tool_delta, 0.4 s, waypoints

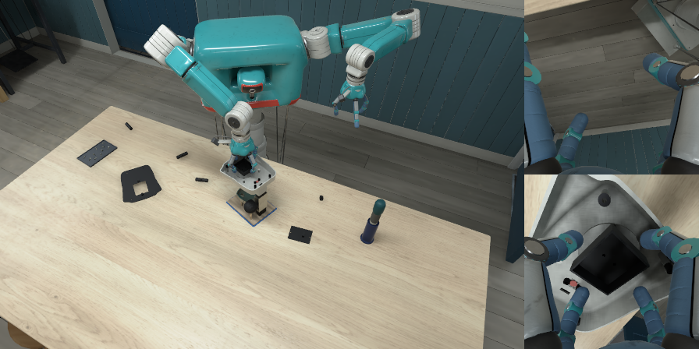R -75 872 850, 2 100 2, 73 -2 69, 71, tips 0 -42 123, 42 0 123, 0 42 123, -43 0 123. L 305 781 1021, 0 100 0, -99 0 -13, 77, tips 0 45 123, 92 0 112, 0 -45 123, -94 0 110. Base. Camera 1079, -1 74 67, 100 1 0

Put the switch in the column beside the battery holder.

R526488464500500500501t500499500i501500500m500500500r500500500 L500500500500500500499t500500500i503500497m500500500r498500498 B500500500
